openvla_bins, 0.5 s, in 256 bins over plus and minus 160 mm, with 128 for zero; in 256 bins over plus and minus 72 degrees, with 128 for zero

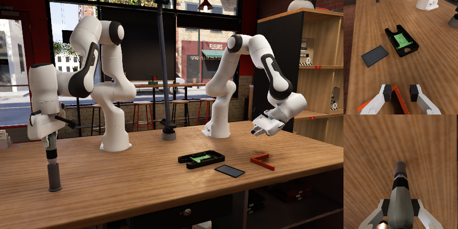R -455 101 866, 1 98 18, 0 18 -98, 34. L 418 91 1160, -81 58 8, -4 -18 98, 30. Camera 451, 0 -98 -18

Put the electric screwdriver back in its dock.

128 133 129 128 128 128 0 128 128 128 128 128 128 96
